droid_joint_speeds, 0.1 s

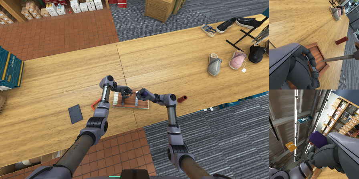R joints 2 1 91 112 -84 -12, 381 -4 1051, -51 85 16, 82 42 38, 0, tips 35 64 103, 21 39 66, 5 38 66, -11 34 62, -26 31 59. L joints 27 -4 57 51 -95 4, 451 38 871, -74 -59 -33, -67 55 51, 3, tips 15 -34 109, 22 -60 110, 5 -44 74, -11 -40 66, -27 -37 59. Torso joints 558. Base. Head 0 69. Camera 215 0 1645, 36 0 -93, 0 -100 0

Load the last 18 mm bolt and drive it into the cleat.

[0.26, 0.31, -0.30, -0.21, 0.11, 0.38, 1.00, 0.000, 0.000, 0.000, 0.000, 0.000, 0.000, 0.000, 0.000, 0.000, 0.000, 0.000, 0.000, 0.000, 0.000, 0.000, 0.09, -0.12, -0.09, -0.37, -0.13, -0.07, 0.97, 0.000, 0.000, 0.000, 0.000, 0.000, 0.000, 0.000, 0.000, 0.000, 0.000, 0.000, 0.000, 0.000, 0.000, 0.000, 0.000, 0.000, 0.000, 0.00, 0.00, 0.00]
